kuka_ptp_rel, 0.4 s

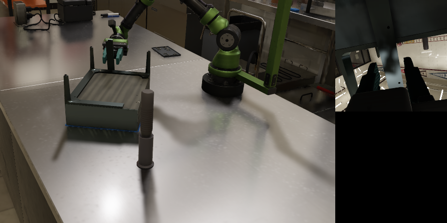R joints 48 49 -4 94 35 113 -2, 408 -186 122, 56 80 -21, -82 57 1, 40. Camera 977 1098 604, -49 -75 -44, -85 52 5

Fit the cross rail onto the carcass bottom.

PTP_REL {A1 -0.39, A2 -0.15, A3 0.01, A4 0.43, A5 0.53, A6 -0.46, A7 0.07}
